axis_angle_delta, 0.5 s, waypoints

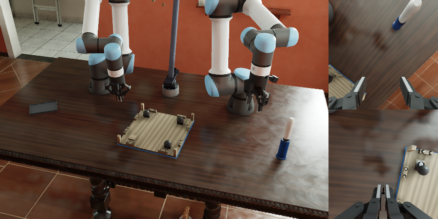R 340 -187 146, -15 0 -99, -9 100 1, 6. L 469 469 295, -1 0 -100, 77 64 -1, 63. Camera 1724 401 1075, -80 -20 -56, -25 97 1

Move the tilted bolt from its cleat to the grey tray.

right position: 0.4 -12.6 -0.1; rotation: -0.32 0.91 -0.26 3.0; gripper: 0.0
left position: 0.0 0.0 0.0; rotation: 1.00 0.09 -0.01 0.1
